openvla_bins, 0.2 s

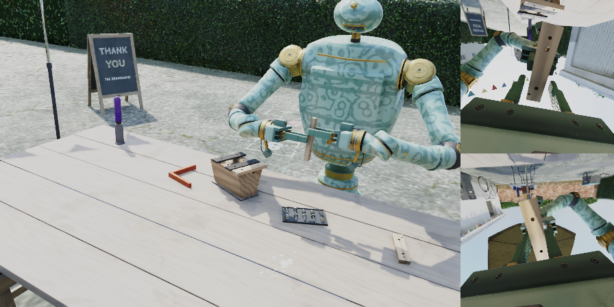R 243 -47 1275, 86 23 -46, 50 -13 86, 30. L 269 -69 1257, -85 -23 47, -51 13 -85, 48. Base. Camera 692, 4 -93 -38

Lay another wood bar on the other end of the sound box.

125 128 130 128 128 128 45 130 129 127 128 128 128 110 128 128 128
